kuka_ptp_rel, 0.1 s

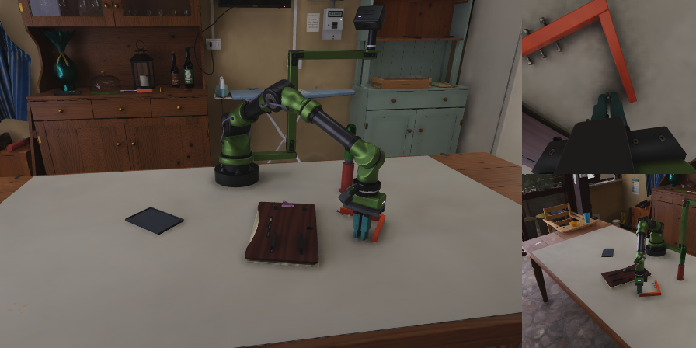R joints -21 59 22 62 -42 74 -111, 477 295 12, 1 0 -100, 73 69 0, 10. Camera 1257 -93 507, -92 14 -36, 15 99 0

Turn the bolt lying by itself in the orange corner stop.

GRIP(7.0)
